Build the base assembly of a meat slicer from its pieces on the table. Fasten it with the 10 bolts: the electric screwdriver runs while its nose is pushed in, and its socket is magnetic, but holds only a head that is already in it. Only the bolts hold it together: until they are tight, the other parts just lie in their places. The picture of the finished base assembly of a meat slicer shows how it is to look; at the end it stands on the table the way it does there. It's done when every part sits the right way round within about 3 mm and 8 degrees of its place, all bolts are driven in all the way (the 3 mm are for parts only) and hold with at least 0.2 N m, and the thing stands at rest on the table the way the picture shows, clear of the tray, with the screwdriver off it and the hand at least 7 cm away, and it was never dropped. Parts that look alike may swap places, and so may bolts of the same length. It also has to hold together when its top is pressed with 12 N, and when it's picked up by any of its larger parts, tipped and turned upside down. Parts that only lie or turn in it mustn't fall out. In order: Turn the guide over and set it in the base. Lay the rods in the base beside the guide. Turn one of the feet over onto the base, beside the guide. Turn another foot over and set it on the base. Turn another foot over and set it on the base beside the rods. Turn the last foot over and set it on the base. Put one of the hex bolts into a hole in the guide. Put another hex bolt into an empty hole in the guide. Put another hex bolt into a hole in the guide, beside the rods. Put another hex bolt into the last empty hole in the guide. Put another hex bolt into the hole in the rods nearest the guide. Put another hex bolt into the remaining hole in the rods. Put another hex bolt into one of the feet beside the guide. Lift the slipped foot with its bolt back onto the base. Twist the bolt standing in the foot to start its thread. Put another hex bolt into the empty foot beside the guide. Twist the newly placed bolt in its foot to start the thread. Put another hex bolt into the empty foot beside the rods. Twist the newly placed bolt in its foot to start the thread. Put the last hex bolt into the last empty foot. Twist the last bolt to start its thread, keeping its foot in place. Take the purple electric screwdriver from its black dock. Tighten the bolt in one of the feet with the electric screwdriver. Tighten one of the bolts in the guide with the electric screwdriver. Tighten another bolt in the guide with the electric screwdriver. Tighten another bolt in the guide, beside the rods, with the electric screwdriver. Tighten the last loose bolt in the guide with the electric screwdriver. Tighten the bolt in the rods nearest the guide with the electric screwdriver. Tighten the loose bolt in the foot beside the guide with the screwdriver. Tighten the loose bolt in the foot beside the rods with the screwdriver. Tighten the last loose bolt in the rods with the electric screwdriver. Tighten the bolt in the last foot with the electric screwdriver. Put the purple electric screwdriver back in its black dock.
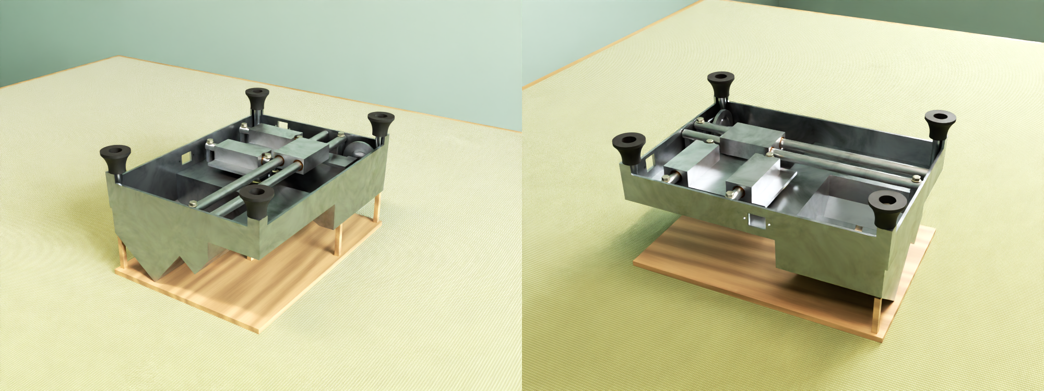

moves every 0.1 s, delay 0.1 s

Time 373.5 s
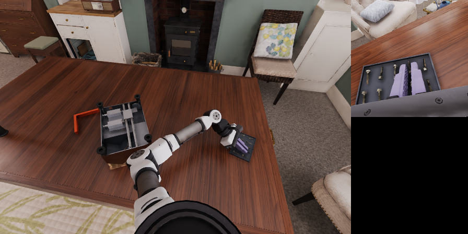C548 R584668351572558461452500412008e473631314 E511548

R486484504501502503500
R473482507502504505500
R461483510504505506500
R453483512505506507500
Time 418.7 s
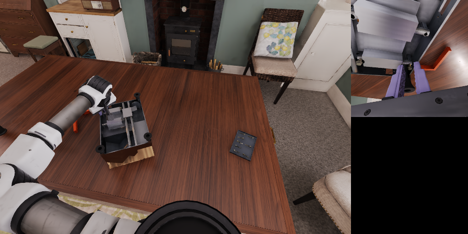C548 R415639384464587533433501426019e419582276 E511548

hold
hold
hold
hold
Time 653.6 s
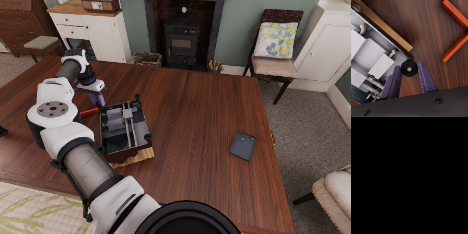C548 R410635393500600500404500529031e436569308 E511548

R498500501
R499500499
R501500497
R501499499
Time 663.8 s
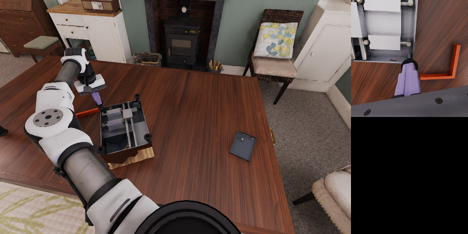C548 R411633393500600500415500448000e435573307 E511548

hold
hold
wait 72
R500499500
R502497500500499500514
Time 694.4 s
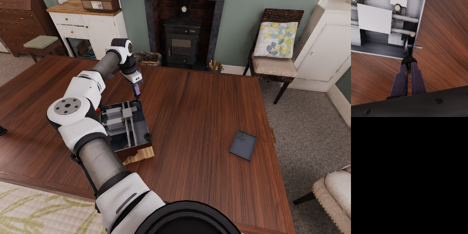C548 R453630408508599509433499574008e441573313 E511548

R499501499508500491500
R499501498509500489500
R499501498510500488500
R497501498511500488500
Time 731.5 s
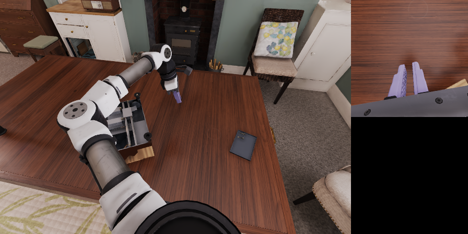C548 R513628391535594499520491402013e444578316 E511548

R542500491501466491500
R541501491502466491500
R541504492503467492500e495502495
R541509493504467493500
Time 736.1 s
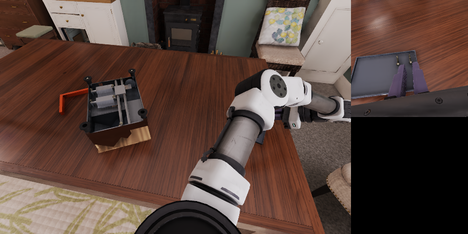C548 R592628370432557546547486587013e550562326 E511548

R488507509500499500500
R490506507500499500500
R493506504
R495505502
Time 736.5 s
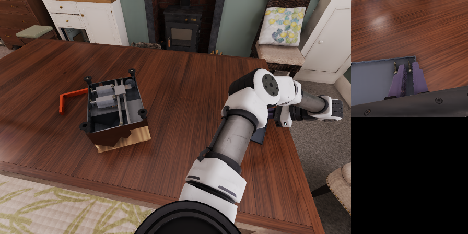C548 R588631373431557545546486588013e547563328 E511548

R497504502
R498503501
hold
hold
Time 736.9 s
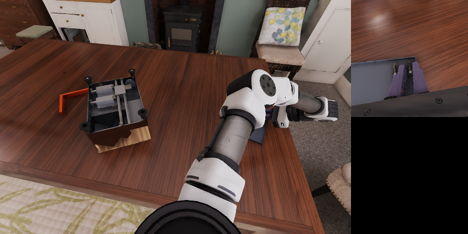C548 R587632373431557545546486588013e547563328 E511548

R500500500500500500487
hold
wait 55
R499499500
R499497500
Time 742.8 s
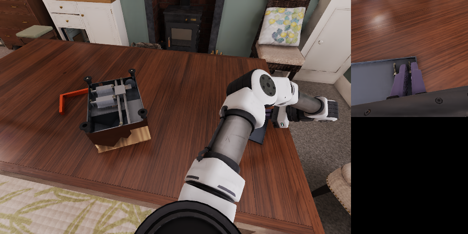C548 R587632373431557545546486588008e546563328 E511548

R498493500
R493489499499500499500
R484485497498501496500
R473483495497501494500
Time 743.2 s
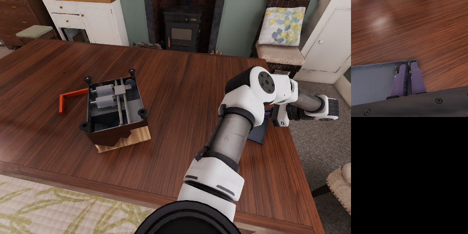C548 R584628373432559545546486588008e541558330 E511548

R463484493496502492500
R458485492495502491500
R456484491494503490500
R456484490493503490500
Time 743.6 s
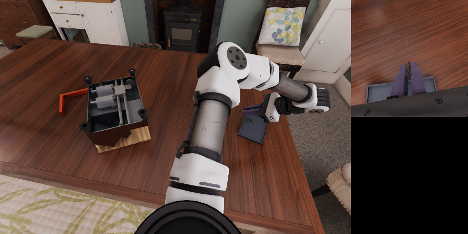C548 R569621370442569544547485587008e517545332 E511548

R455484488493503491500e432484497
R454485487493503491500e427497496
R453485488493503491500e425505492
R453484489493503491500
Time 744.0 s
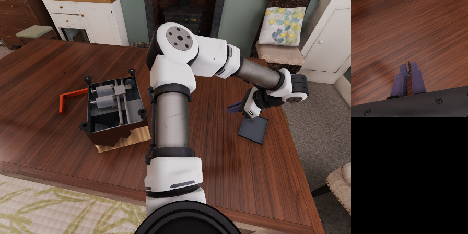C548 R549615365455580539550487585008e487541330 E511548

R454484489492503491500e431510482
R455484489492503492500e433515478
R454486490492503492500
R454486489492504492500
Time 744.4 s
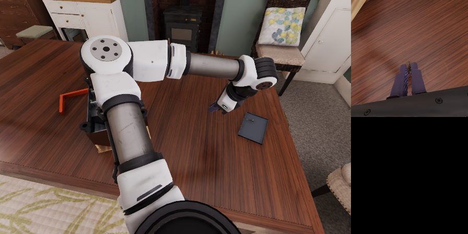C548 R530608360468589532553489584008e459544320 E511548

R454485489492504492500
R454485489492504492500
R454484488491504492500
R454483487491504493500e463507457
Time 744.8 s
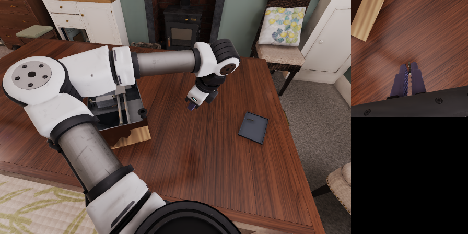C548 R510601355481595523557492582008e438547302 E511548

R455483488491505493500
R456483489491505493500
R456485489491504493500
R456486489491504494500e484504467
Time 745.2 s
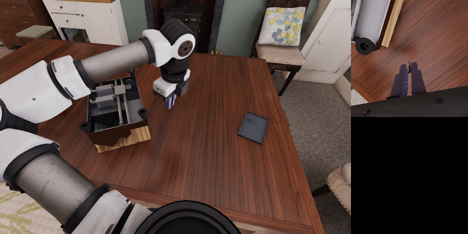C548 R491594350493599511562496578008e426552285 E511548

R460489490491504495500e489493468
R468494492493504496500
R478500495496503497500
R489504498498501498500
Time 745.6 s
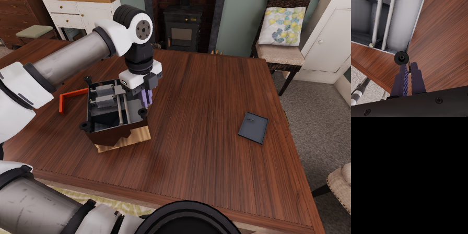C548 R475590346501600500566499575008e422552275 E511548

R496504499
hold
hold
hold
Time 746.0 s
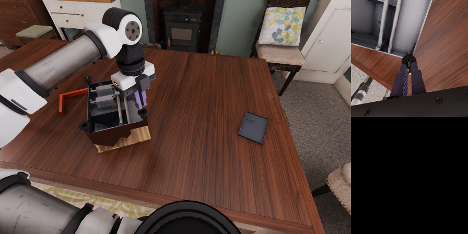C548 R473591346502600499566499575008e422553274 E511548

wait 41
R500501499
R500502499
R500504499
R501506500
R501506500
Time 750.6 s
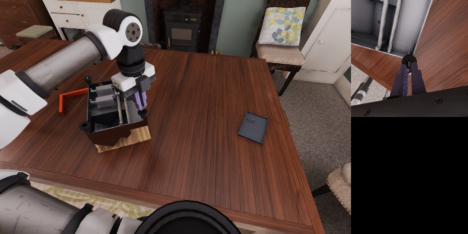C548 R474593345502600499566499575008e421553274 E511548

R501505500
R500504500501500499500
R500504500
R500502500499500499500
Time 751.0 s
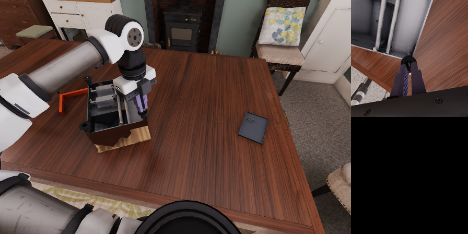C548 R474595345503600500566498575008e421555274 E511548

R500501500498500498500
R500501500498500498500
R500501499498500498500
R500500499498500497500
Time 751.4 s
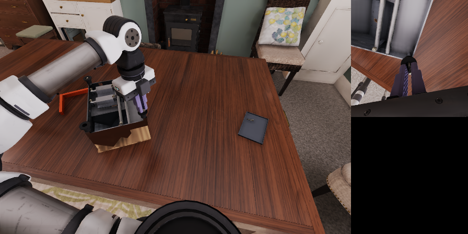C548 R474595345505600497566499575008e421555274 E511548

R500500500497500497500
R500500501496500496500e501498502
R500501501495500495500e501495501
R499501500493500492500e502495501
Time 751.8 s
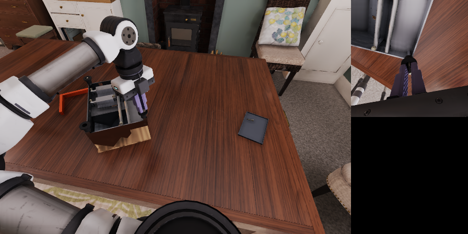C548 R474595345511599492566499575008e421555275 E511548

R498501501491500489500
R498501502490500488500e502501507
R498501503489500488500e503496508
R498500502490500489500
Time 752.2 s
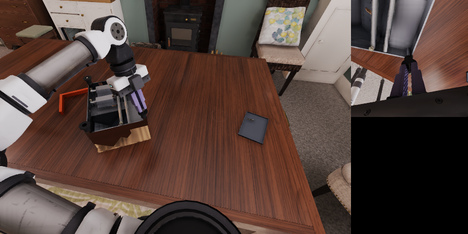C548 R473596346526594479566498575008e422555277 E511548

R498500502491500490500
R499501501494500493500
R499501500497500497500
R500500500
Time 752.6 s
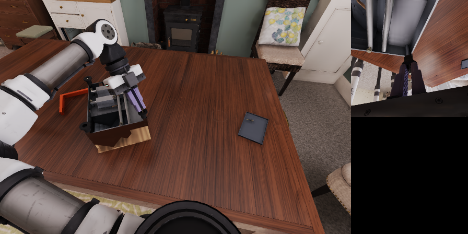C548 R472596346537587469566498575008e422558280 E511548

hold
hold
hold
hold
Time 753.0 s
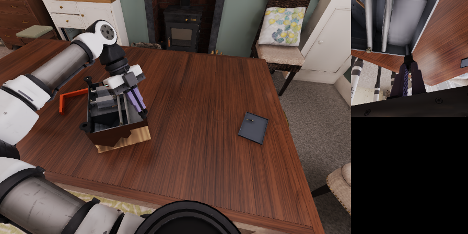C548 R472596347537587469566499575008e422558280 E511548

hold
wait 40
R500500500500500500515
R500500500500500500504
hold
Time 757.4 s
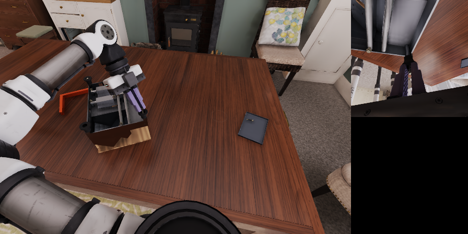C548 R472596347537587469566499575008e422558280 E511548

hold
hold
hold
hold
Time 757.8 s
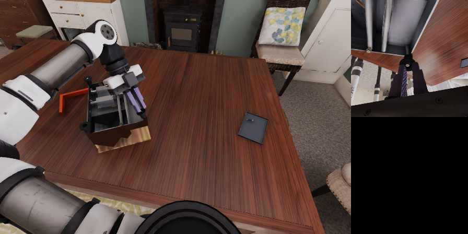C548 R472596347537587469566499575012e422558280 E511548

hold
hold
hold
hold
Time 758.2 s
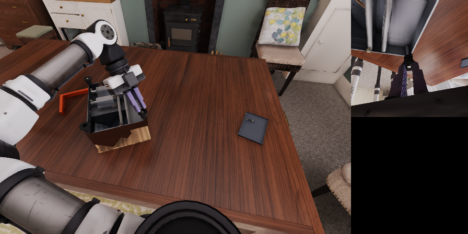C548 R472596347537587469566499575012e422558280 E511548

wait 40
R500499500e501495500
R499496501e502490499
R498492502500499500500e504483498
R498488502500498501500
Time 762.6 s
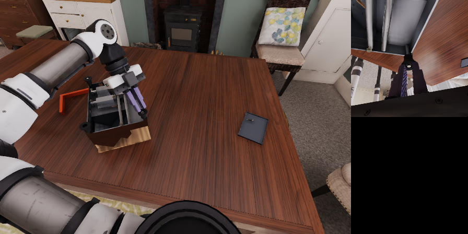C548 R472595347538587469566499575012e423554280 E511548

R499487502502493503488
R501491502504485505500
R501497501505478508500e500479476
R502502500506473511500e499483475
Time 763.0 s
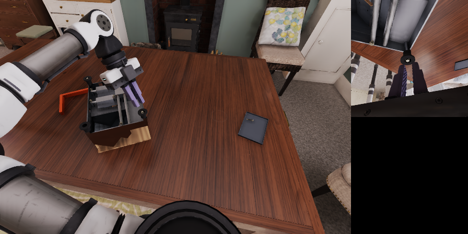C548 R472591348536590478553499585011e423547274 E511548

R503504500505470512500e495498480
R503504499504470513500e495503486
R502504499502469514500e498501492
R501504497500469514500e500498498
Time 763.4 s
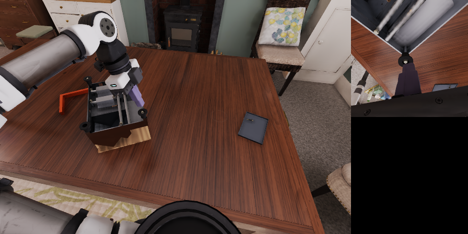C548 R473592347524597497513500599000e422546267 E511548

R501504497499470513500e502494502
R501503496498472512500e504494507
R501503496498478510500e504497509
R501502498498485506500
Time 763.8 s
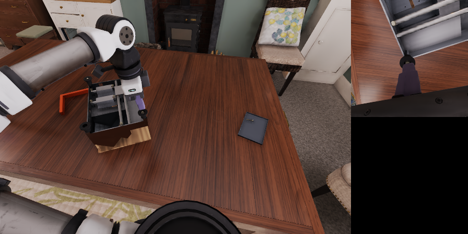C548 R474594345505600502471500596000e423544269 E511548

R500500499499492503500
hold
hold
R500501500499500500500
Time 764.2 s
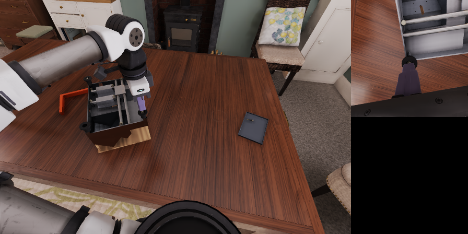C548 R474594345501600501461499592000e424542270 E511548

hold
hold
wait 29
R500501500
R500502500
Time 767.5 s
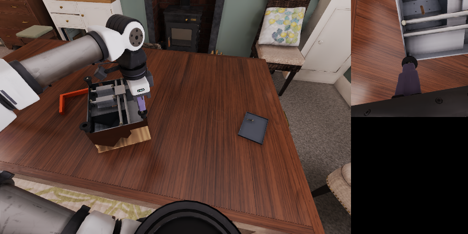C548 R474594345500600500461500592000e424542270 E511548

R500505500
R500507500
R500506500
R500505501
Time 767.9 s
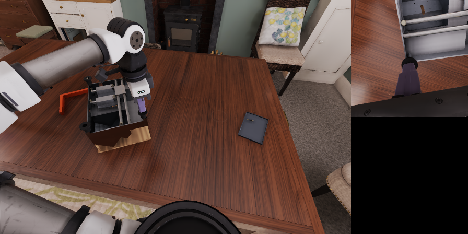C548 R474596345500600500461500592000e424543271 E511548

hold
R500502500
hold
hold
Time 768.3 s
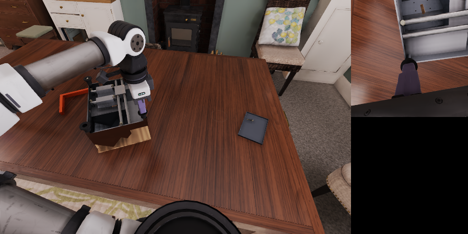C548 R474597345500600500461500592000e424544271 E511548

hold
hold
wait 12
R500501500500504500500
R500501500500512500500
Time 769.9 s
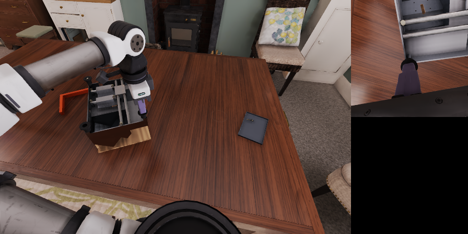C548 R474597345501600500463500593000e424544271 E511548

R500501500500524500500
R500501500500538500500
R500501500500547500500e494521507
R500501501500550500500
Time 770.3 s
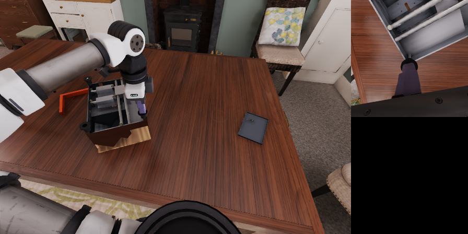C548 R473598345501600500512500599000e422550272 E511548

R500502501500551500500
R500502500500552500500
R500502500500552500500e500503500
R500502500500552500500
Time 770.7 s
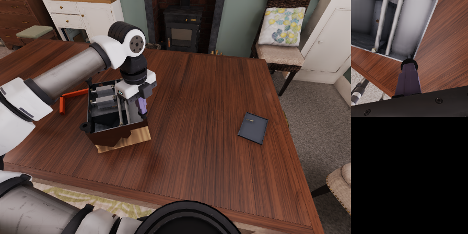C548 R474597346501600500577500564000e421555274 E511548

R500502499500551500500e500496498
R500502500500551500500
R500502500500552500500e499503500
R500502500500552500500e501498498
